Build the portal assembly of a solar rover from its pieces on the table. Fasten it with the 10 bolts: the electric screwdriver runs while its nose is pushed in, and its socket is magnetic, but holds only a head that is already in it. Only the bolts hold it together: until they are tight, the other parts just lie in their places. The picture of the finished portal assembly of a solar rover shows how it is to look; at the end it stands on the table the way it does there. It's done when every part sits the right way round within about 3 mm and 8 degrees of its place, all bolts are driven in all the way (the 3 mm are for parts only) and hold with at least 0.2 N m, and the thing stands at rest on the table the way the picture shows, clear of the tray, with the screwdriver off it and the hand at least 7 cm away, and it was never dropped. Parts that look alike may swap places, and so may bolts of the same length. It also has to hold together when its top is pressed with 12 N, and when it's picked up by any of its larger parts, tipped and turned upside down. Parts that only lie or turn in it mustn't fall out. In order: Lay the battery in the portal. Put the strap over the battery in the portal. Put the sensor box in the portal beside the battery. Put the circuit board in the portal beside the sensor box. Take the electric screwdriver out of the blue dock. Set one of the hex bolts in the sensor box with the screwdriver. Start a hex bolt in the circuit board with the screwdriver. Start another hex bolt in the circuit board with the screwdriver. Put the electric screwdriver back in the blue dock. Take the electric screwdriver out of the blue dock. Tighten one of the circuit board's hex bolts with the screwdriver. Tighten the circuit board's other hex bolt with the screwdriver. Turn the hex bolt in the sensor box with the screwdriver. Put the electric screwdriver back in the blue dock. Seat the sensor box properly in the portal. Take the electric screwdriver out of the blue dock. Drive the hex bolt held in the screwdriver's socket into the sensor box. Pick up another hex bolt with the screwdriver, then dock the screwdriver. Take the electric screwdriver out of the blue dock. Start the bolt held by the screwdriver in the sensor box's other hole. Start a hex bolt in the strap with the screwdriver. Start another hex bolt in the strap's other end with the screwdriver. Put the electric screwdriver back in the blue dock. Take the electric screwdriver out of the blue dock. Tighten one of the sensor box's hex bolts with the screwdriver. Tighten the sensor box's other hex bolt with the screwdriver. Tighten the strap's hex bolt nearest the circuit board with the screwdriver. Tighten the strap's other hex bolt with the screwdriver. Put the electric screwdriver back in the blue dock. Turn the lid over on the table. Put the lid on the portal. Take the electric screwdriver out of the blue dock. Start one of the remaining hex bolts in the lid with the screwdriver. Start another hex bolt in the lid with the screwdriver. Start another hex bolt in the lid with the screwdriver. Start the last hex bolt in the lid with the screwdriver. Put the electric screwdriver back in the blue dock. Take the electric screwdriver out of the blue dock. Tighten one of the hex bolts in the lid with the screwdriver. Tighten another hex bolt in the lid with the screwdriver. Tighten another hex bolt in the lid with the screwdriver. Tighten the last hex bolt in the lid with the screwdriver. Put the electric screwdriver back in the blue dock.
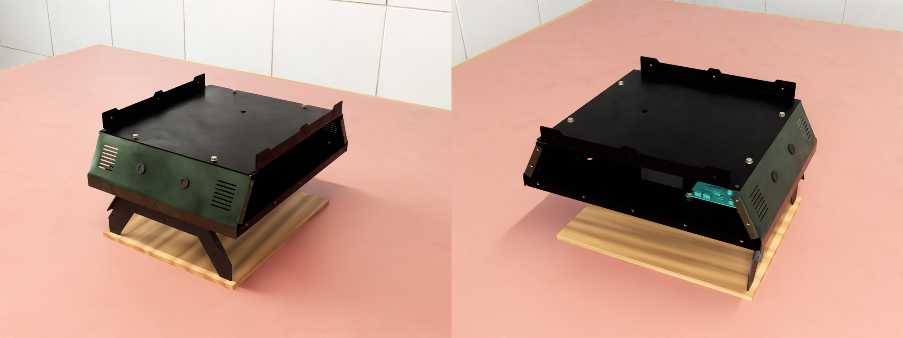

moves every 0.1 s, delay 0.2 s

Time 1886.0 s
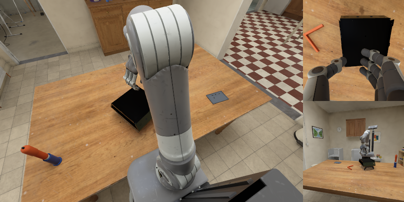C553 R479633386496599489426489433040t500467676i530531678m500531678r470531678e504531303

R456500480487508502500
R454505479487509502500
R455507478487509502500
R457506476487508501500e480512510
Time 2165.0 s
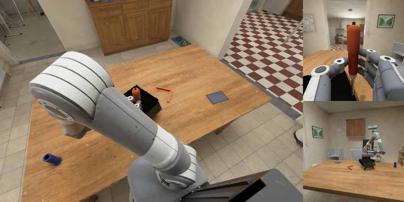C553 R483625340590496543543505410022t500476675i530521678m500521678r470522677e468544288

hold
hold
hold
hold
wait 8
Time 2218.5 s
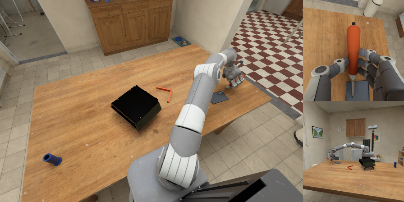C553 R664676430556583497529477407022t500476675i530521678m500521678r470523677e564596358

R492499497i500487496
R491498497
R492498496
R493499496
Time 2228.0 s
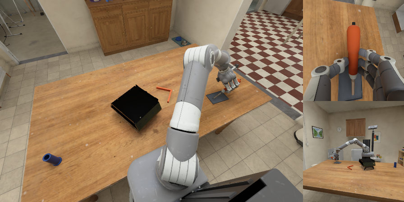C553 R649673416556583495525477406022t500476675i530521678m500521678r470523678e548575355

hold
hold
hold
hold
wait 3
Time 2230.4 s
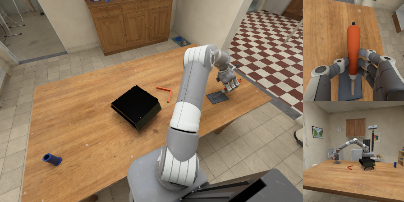C553 R649673416556583495525477406022t500476675i530521678m500521678r470522678e548575355

hold
Rt500523491
hold
hold
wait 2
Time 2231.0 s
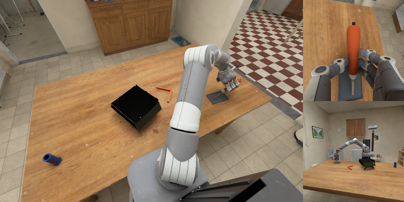C553 R649673416556583495525477406022t500476675i530521678m500521678r470523678e548575355

hold
hold
hold
hold
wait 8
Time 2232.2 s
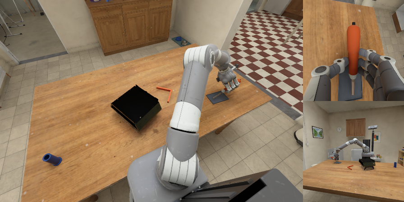C553 R649673416556583495525477406022t500476675i530521678m500521678r470523678e548575355

hold
hold
hold
hold
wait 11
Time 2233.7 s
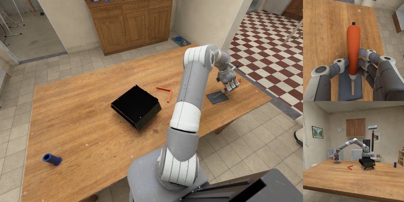C553 R649673416556583495525477406022t500476675i530521678m500521678r470523678e548575355

hold
hold
hold
hold
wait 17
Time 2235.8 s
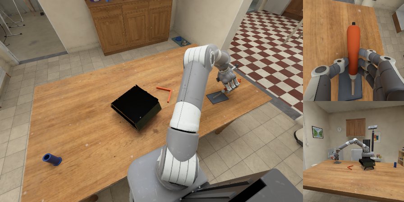C553 R649673416556583495525477406022t500476675i530521678m500521678r470523678e548575355

hold
hold
hold
hold
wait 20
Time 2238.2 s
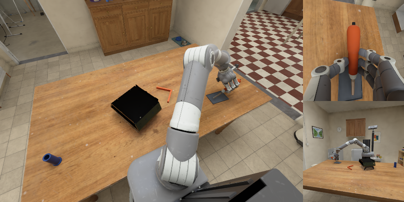C553 R649673416556583495525477406022t500476675i530521678m500521678r470523678e548575355

hold
hold
hold
hold
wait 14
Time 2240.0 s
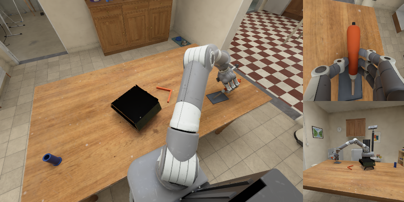C553 R649673416556583495525477406022t500476675i530521678m500521678r470523678e548575355

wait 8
Rm500486495
hold
hold
hold
hold
hold
hold
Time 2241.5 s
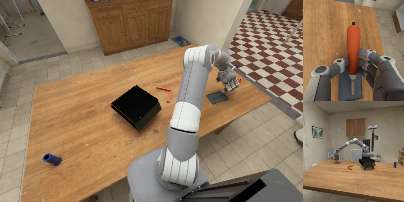C553 R649673416556583495525477406022t500476676i530521678m500521678r470523678e548575355

hold
hold
hold
hold
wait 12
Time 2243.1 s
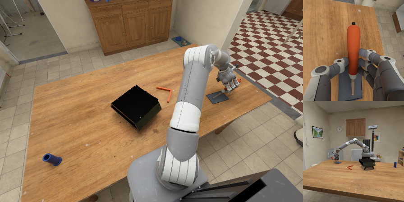C553 R649673416556583495525477406022t500476676i530521678m500521678r470523678e548575355

hold
hold
hold
hold
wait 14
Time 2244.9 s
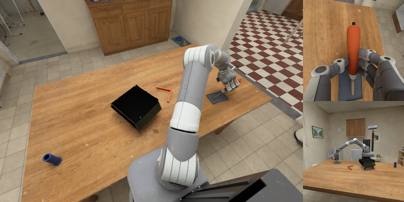C553 R649673416556583495525477406022t500476676i530521678m500521678r470523678e548575355

hold
hold
hold
hold
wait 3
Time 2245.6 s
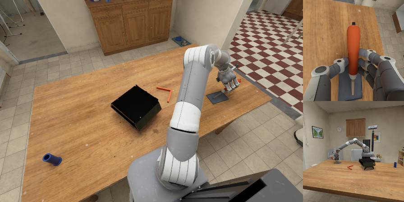C553 R649673416556583495525477406022t500476676i530521678m500521678r470523678e548575355

hold
hold
hold
hold
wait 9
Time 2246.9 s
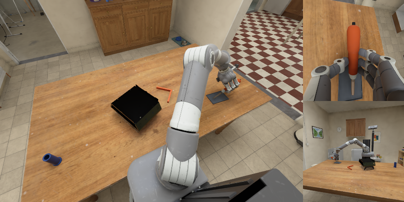C553 R649673416556583495525477406022t500476676i530521678m500521678r470523678e548575355

hold
R499498500
R499492500
R499484499
R496480495499499502500
R491480491497497504500
R486489486494494508500
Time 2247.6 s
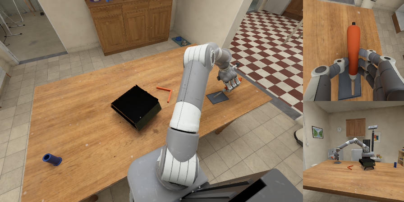C553 R649669416556583495525477406022t500476676i530521678m500521678r470523678e548573354

R480499481492491511500
R478504478491490513500
R476504477491491513500
R476504478491491513500e510487487
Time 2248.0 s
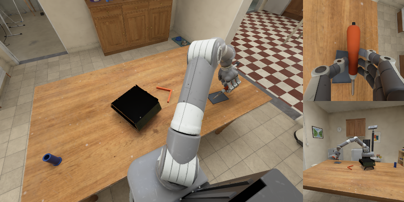C553 R641666409545589492539472412022t500476676i530521678m500521678r470523678e549565349

R476505478491490513500
R476505479492490514500
R474506481493490514500
R473504483495489514500
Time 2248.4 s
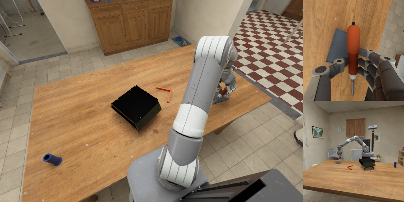C553 R631669399529595485557471423022t500476676i530521678m500521678r470523678e552560343

R471503484496489514500
R471500485497489514500
R471499486498489515500
R472499485498489515500
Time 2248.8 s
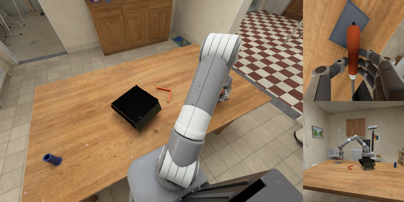C553 R618671391512598482574479437022t500476676i530521678m500521678r470523678e555556339

R472499485498489515500
R472499486498488515500
R473498487499488514500
R472498488500489514500
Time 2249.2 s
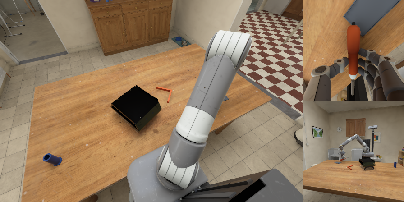C553 R605671385494598479587495452022t500476676i530521678m500521678r470523678e557553334

R472497490502489515500e510497489
R470495492503489515500
R469493491504490514500
R468491491505490514500
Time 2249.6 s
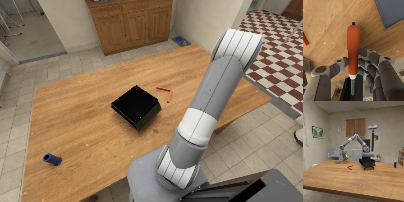C553 R593670380477595478594516469022t500476676i530521678m500521678r470523678e560550329

R470490491505489515500
R472492490504489515500
R472494491505490514500
R472493491506490514500
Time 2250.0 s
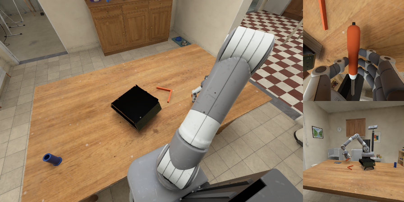C553 R579667376461590480592537486022t500476676i530521678m500521678r470523678e561547324

R473489491506490514500
R474487492507491514500r500487495
R474486493509492514500e507495487
R475485493510492513500
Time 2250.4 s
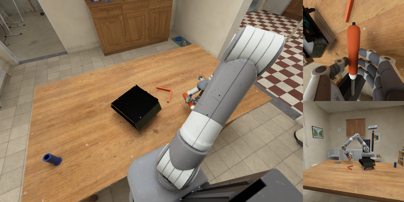C553 R566663372446582480583556505022t500476676i530521678m500521678r470523678e563545320

R475484494510492513500
R474484495510492513500
R475485495510492513500
R475485495510492514500
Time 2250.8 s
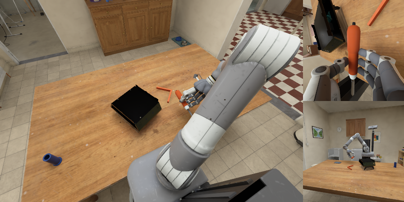C553 R554657370433573484568569525022t500476676i530521678m500521678r470522677e564543315

R475484496510492514500
R476484497511493513500
R478483497512495512500
R480482496513496512500
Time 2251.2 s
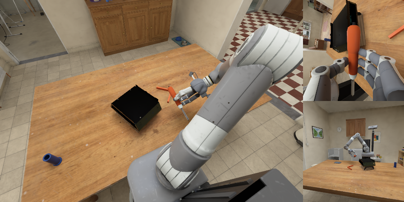C553 R542650368421560486550575544022t500476676i530521678m500521678r470522677e565542311

R481482496514496512500
R481482496514496511500
R481482496513496511500
R481482497513497512500e507500491
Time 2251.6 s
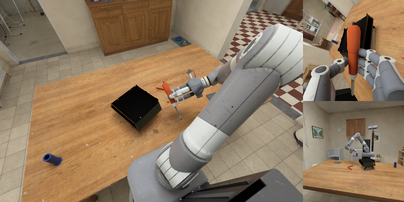C553 R532642367413548492533571563022t500476676i530521678m500521678r470522677e566540307

R481482498514497512500
R482483497514497511500
R482484497515498511500
R484485498515499510500r500487496
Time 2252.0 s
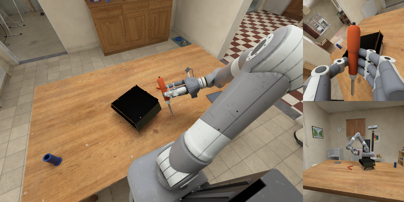C553 R523634366406534496518560578022t500476676i530521678m500521678r470522677e567539303

R487486499515500509500
R487487498516501509500
R487488497516502509500
R487488497515502509500
